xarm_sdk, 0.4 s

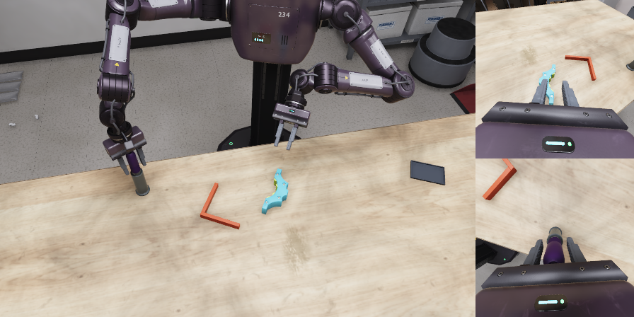R 595 -367 140, 13 13 -98, 71 -71 -1, 48. L 456 80 164, 80 -17 -58, -20 -98 1, 29. Base. Camera 1269 66 1108, -61 -10 -79, -16 99 0
right.set_servo_cartesian([594.5, -367.0, 139.8, -179.7, -10.6, 45.0])
right.set_gripper_position(369)
left.set_servo_cartesian([456.2, 79.8, 163.9, 179.1, -54.6, -11.0])
left.set_gripper_position(223)
base.move(0.0, 0.0, 0.0)

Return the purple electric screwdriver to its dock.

right.set_servo_cartesian([593.9, -367.4, 142.0, -179.8, -10.6, 45.0])
right.set_gripper_position(435)
left.set_servo_cartesian([456.2, 79.6, 164.1, 178.9, -54.5, -10.8])
base.move(0.0, -0.1, 0.0)
